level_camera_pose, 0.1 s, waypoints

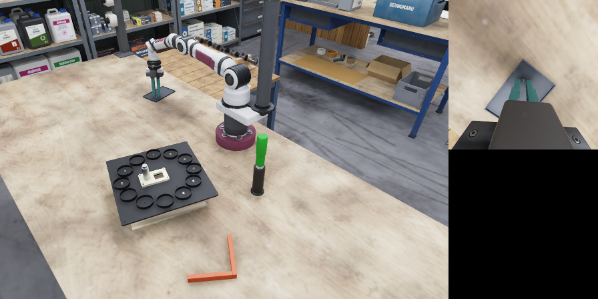R -345 793 1493, -1 98 -18, -100 0 5, 12. Camera 810, 0 61 79, 100 -1 0
R414698623499598482400500505012

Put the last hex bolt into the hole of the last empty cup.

R414699623500598482400500503009
